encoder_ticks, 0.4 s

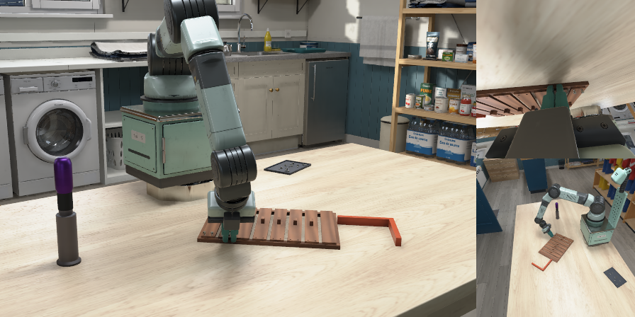R joints 25 68 10 86 0 59 16, 396 -128 785, -47 31 -83, -56 -83 0, 6. Camera 1345 -839 1243, -77 59 -24, 61 79 1
2333,2823,2156,3032,2045,2718,2227,6

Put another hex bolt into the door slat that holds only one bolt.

2332,2827,2157,3025,2046,2726,2228,21
